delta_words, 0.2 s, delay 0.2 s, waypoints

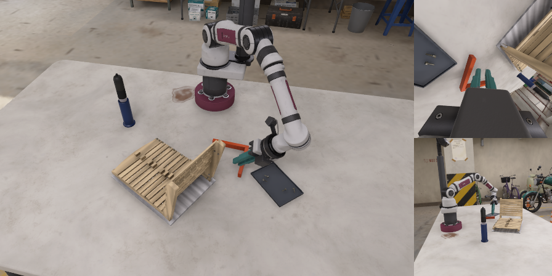R 97 707 607, -52 78 34, -84 -54 -5, 10. Camera 765, 0 70 71, 100 1 0

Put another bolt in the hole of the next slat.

R right 37 down 4 near 16 tipnear 10 cw 13 tipright 5
